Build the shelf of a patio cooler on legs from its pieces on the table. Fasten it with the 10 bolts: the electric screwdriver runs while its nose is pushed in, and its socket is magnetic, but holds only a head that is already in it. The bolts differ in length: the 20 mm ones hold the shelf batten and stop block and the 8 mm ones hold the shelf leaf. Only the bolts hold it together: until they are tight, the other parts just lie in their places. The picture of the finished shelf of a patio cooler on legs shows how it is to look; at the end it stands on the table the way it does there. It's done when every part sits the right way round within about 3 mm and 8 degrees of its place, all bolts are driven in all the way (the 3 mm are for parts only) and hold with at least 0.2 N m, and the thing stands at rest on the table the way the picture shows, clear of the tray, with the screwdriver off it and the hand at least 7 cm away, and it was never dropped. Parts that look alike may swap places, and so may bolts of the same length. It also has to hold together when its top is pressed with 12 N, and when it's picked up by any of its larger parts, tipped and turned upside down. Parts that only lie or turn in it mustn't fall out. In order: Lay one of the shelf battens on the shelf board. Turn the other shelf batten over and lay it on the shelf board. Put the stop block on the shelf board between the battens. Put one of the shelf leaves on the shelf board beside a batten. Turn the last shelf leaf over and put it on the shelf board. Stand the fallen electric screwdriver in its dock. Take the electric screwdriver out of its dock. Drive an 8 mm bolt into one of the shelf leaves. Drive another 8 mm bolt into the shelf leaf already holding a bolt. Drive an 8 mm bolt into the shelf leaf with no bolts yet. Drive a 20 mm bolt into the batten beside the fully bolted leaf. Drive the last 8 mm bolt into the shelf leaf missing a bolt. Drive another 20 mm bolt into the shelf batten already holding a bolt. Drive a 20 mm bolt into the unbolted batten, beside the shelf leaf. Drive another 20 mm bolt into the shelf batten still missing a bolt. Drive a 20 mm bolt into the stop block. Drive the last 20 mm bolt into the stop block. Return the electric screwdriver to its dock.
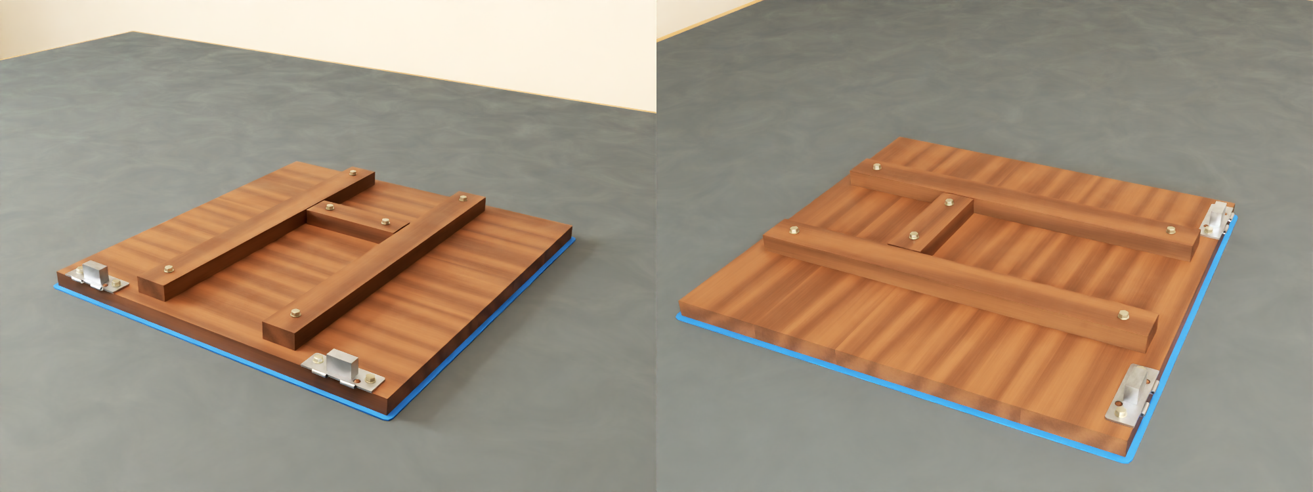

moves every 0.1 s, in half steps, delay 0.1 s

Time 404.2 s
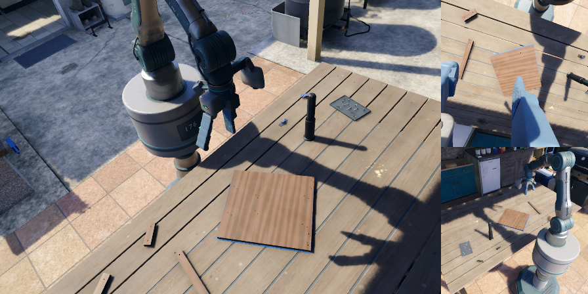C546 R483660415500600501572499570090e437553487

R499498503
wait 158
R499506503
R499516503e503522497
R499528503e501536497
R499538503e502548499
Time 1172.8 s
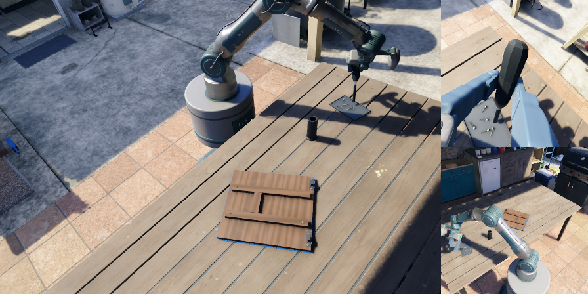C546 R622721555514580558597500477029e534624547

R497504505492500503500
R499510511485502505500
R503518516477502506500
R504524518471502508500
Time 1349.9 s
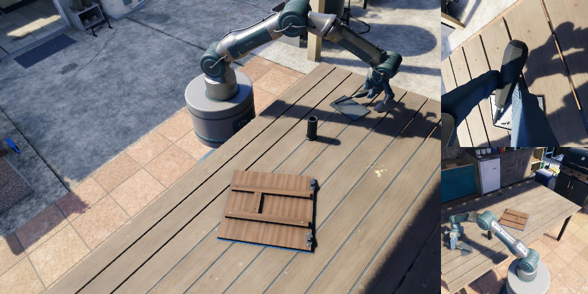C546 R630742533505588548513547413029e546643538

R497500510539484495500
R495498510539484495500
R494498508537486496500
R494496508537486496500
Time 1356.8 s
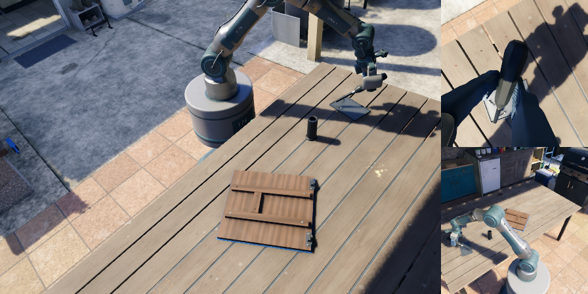C546 R626728528531595501497502400029e530619552

R464460493496500470500
R466466493497502473500
R473474494498502482500
R482478496498500488500
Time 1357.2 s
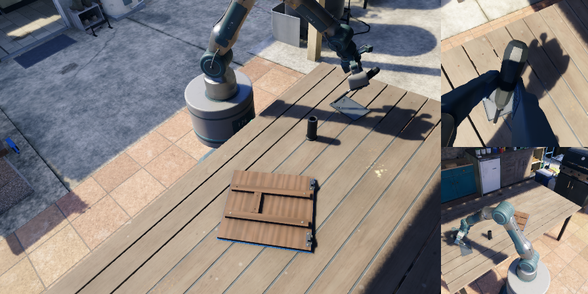C546 R619721526550587498496500400029e516609554

R489486498500500494500
hold
hold
hold
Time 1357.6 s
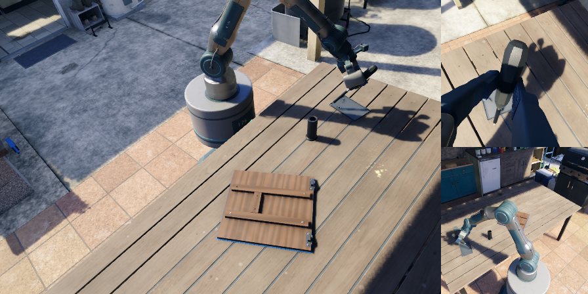C546 R618719526554584498496500400029e512607555

hold
hold
hold
R496496501499500498500
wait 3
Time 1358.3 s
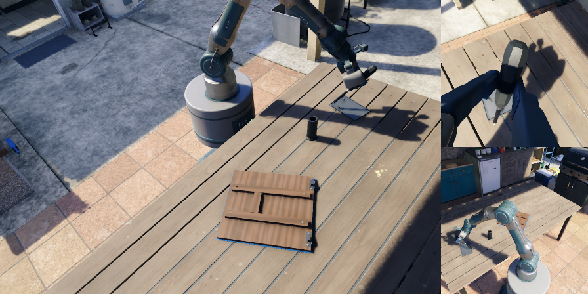C546 R617719526554584497495500400029e512607555

hold
hold
hold
hold
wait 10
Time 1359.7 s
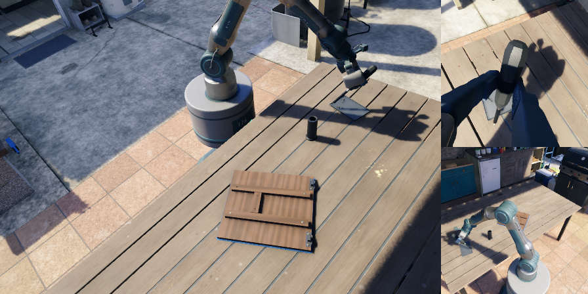C546 R618719526554584497496500400029e512607555

hold
hold
hold
hold
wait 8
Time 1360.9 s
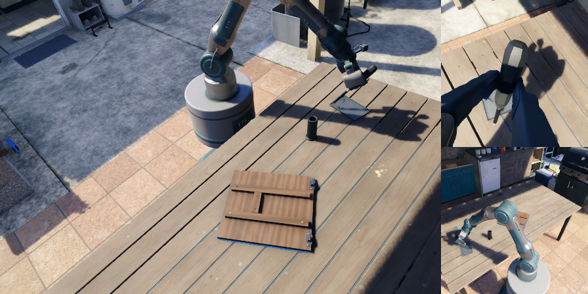C546 R618719526554584497496500400029e512607555

hold
hold
hold
hold
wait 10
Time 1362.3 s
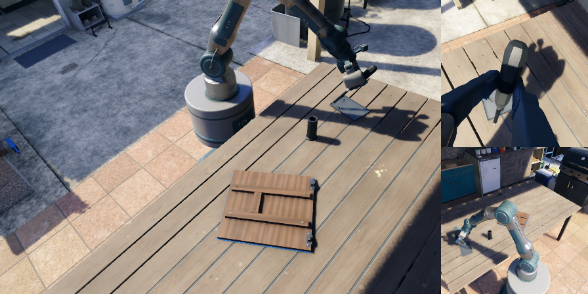C546 R618719526554584497496500400029e512607555

hold
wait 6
R494488496
R490468489
R482454472
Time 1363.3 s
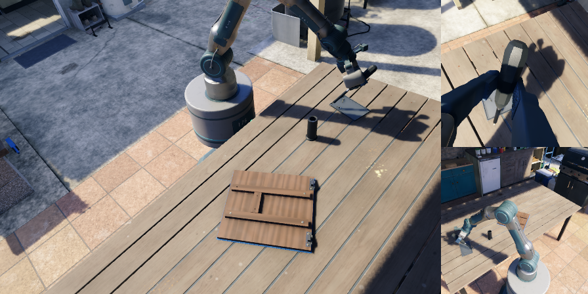C546 R617718525554584497496500400029e511607555

R475456445500502500500
R470470419499504503500
R467484403499506503500
R463494398498508501500
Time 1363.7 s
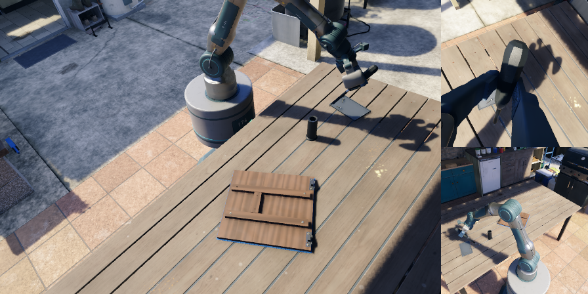C546 R613711513553585496494499400029e507605553

R459498398498508501500
R456498401498506501500
R452496402498506501500
R448498404498506501500
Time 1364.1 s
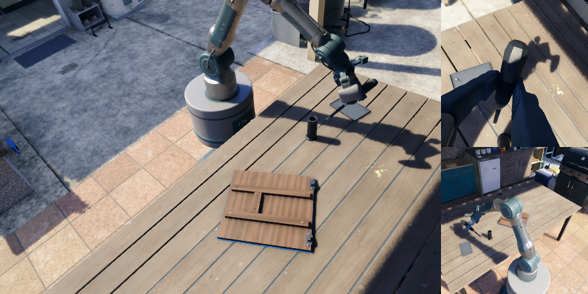C546 R605711491553585493490499401029e505606545

R443498405498506501500
R437498409500506500500
R432494413
R429494416502504499500
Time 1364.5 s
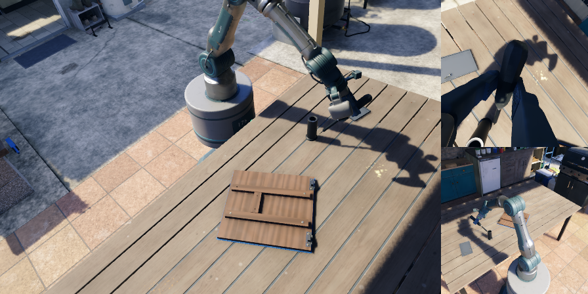C546 R593711472553585491486499401029e502607537

R426494419
R423494423502502499500
R419494428503502497500
R416494433505502496500
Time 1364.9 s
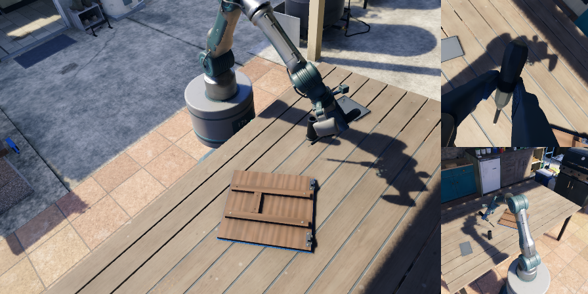C546 R577711455553584492485501401029e497609530

R414496440504500494500
R412496447506500492500
R409494451507500489500
R405488452506498487500
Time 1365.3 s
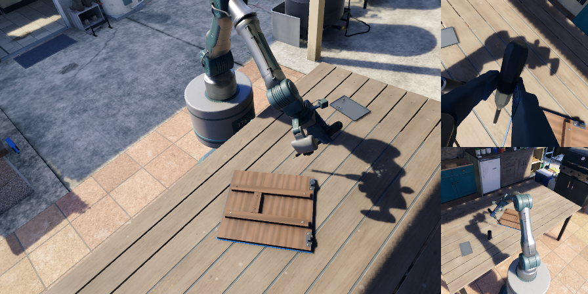C546 R560711442558581496485506401029e490610522

R403486457506496485500
R403484463505496484500
R402480468504494480500
R400478473502494476500
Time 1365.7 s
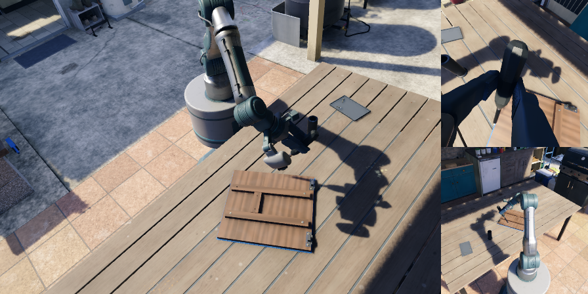C546 R539708433567574500488511401029e480613515

R398478480502494474500
R397478484499494471500
R397480489496494470500
R397482490492494469500
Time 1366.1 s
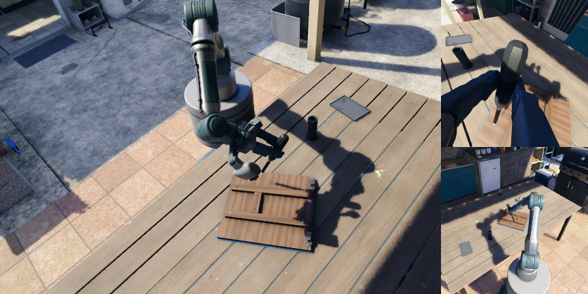C546 R518704428581559504495512401029e468616509

R399484494488496470500
R402488497486496471500
R409492499488496472500
R422496499492498475500
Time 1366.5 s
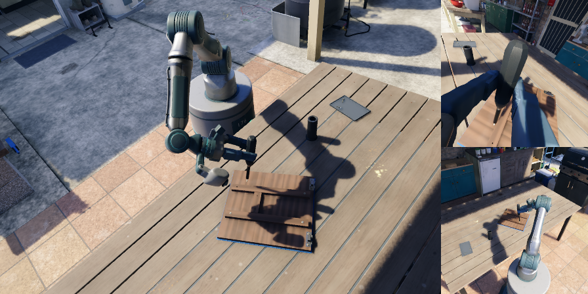C546 R497701426591540502500504400029e454622504

R441498501494500483500
R463498502498500488500
R484498503
hold
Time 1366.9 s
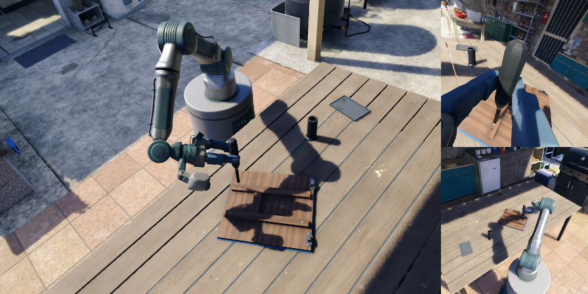C546 R485702426596529501501500400029e445627500

hold
hold
hold
hold
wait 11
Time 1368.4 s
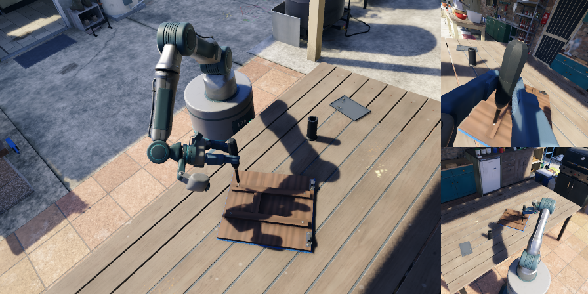C546 R485702426596529501501500400029e445628500

R499496503
R495498504
R491500505
R491502503
R491502503
R495502504
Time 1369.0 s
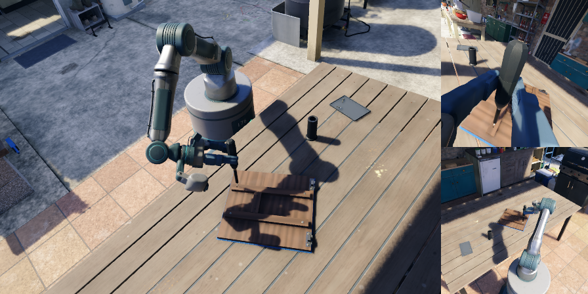C546 R484703426596529501501500400029e444628500

R497500505
R501502504
R501502504
R503502503
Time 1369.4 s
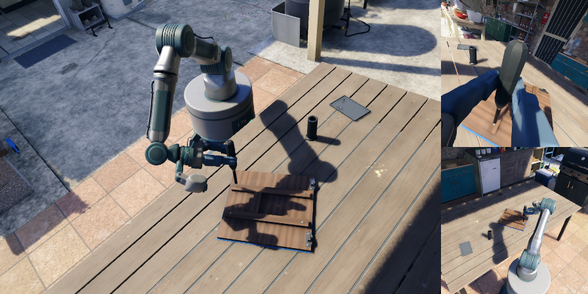C546 R483704426596529501501500400029e444629499

R501500504
R499502504
R499504503
R499506503
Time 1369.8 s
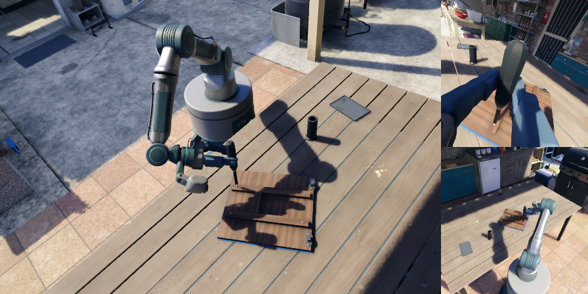C546 R484705426596529501501500400029e444629499

R501506502
R501506502
R501508504
R499508504
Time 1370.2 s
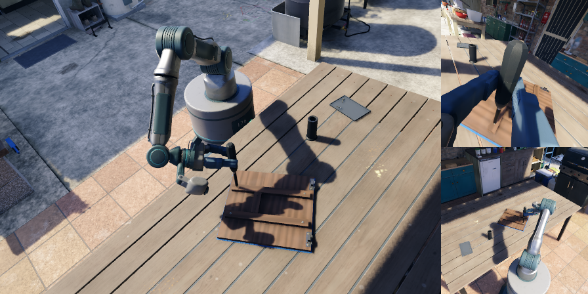C546 R484707426596529501501500400029e444630498

R499504504
R501496502
R501494502
hold
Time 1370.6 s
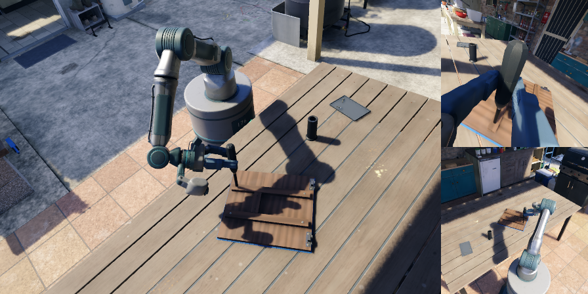C546 R483708426596529501501500400029e443631498

hold
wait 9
R501500504
R501502504
R501504502
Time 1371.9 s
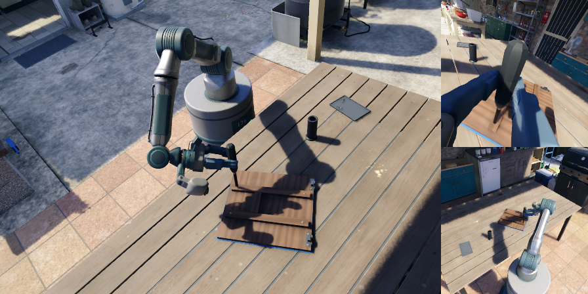C546 R483708426596529501501500400029e443630498

R501506502
hold
hold
hold
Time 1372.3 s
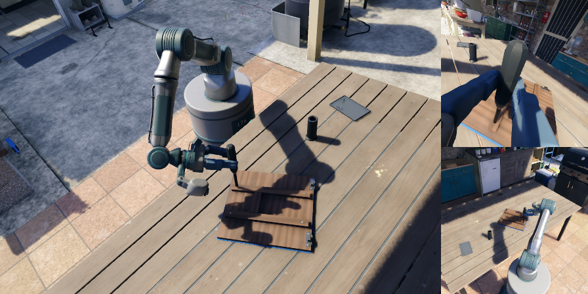C546 R483708426596529501501501400029e443631498

R501504504
hold
hold
R501504504
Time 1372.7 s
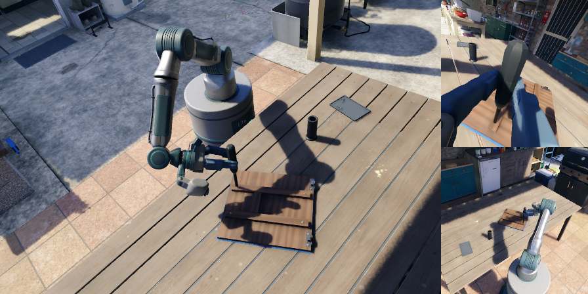C546 R483709426596529501501500400029e443631497

hold
hold
R501504504
hold
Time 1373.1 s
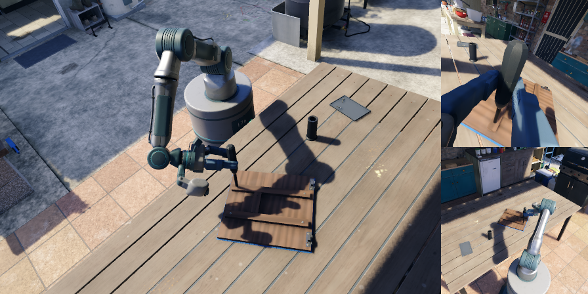C546 R483709426596529501501500400029e443631497

hold
hold
R501504504
hold
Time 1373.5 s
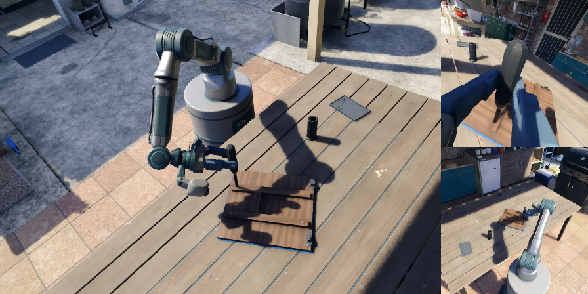C546 R483709426596529501501500400029e443631497

hold
R501504504
hold
hold
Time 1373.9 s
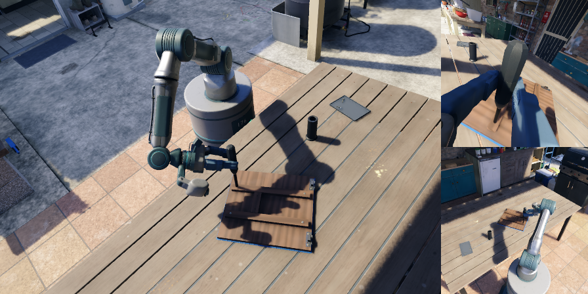C546 R483709426596529501501500400029e443631497

R501504502
hold
R501504504
hold
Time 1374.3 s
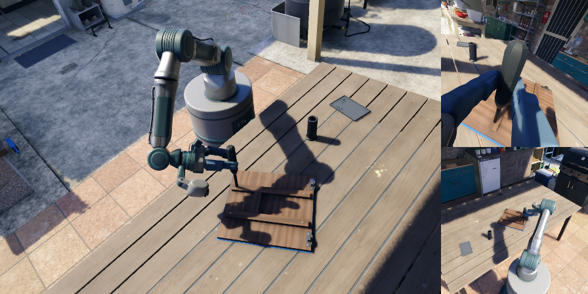C546 R483709426596529501501501400029e443632497

R501504504
hold
hold
hold
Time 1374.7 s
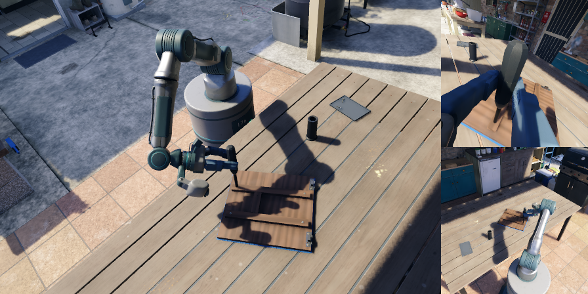C546 R483710426596529501501500400029e443632497

R501504504
hold
hold
hold
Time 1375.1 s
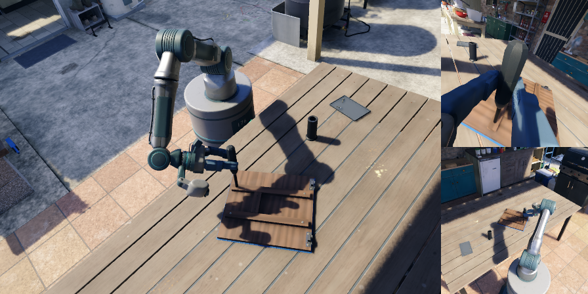C546 R483710426596529501501500400029e443632497

R501504504
hold
hold
R501504504
